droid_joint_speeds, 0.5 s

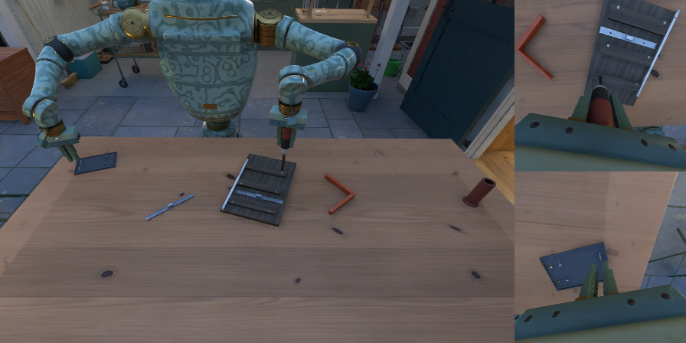R joints 33 78 -44 97 -129 86 -28, 396 -497 59, 0 0 -100, 32 -95 0, 10. L joints 82 62 -77 114 118 -111 -108, 441 297 178, 0 0 -100, -26 -96 0, 32. Torso joints 309. Base. Camera 1119 200 690, -72 0 -69, 0 100 1

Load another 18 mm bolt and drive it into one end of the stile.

[0.00, 0.00, 0.00, 0.00, 0.00, 0.00, 0.00, 0.91, -0.03, -0.01, 0.00, -0.02, -0.04, 0.03, -0.02, 0.80, 0.000, 0.000, 0.000, 0.000]
